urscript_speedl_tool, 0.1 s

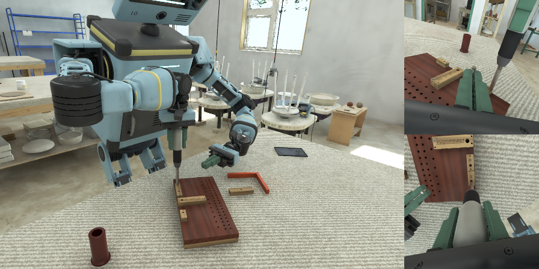R -72 344 764, 0 100 0, -93 0 -37, 35. L 28 423 777, -70 9 -71, -71 0 70, 2. Base. Camera 1303, 1 37 93, 100 -4 0

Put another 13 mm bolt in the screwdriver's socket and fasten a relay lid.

speedl(in_tool([0.000, 0.000, 0.000, 0.00, 0.00, 0.00]), a=5) # right
rq_move(253) # right
speedl(in_tool([0.000, 0.000, 0.000, 0.00, 0.00, 0.00]), a=5) # left
rq_move(255) # left
set_base([0.000, 0.000, 0.00])
